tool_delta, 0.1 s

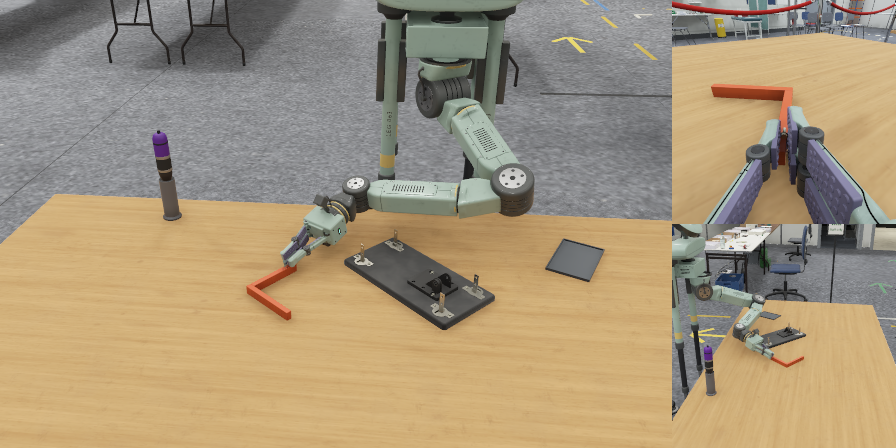R -106 755 1170, -62 26 -74, -77 0 64, 6. Base. Camera 788, 0 50 87, 100 1 0

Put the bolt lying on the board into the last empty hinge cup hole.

R502499499500500500494 B500500500
